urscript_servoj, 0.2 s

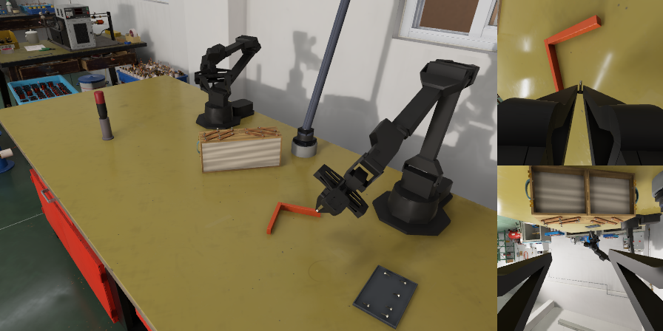R joints 12 -60 158 72 55 -88, 197 -277 222, 35 88 -32, -93 37 -2, 66. L joints 3 -7 131 40 53 -5, 358 349 96, 14 -52 -85, -22 82 -53, 6. Camera 1002 781 664, -58 -64 -50, -74 67 1
servoj([0.2105, -1.0484, 2.7578, 1.2631, 0.9672, -1.5330]) # right
rq_move(0) # right
servoj([0.0586, -0.1295, 2.2837, 0.6913, 0.9207, -0.0933]) # left
rq_move(231) # left

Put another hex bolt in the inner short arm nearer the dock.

servoj([0.1758, -0.1381, 2.2854, 0.7627, 0.8892, -0.2321]) # left
rq_move(255) # left
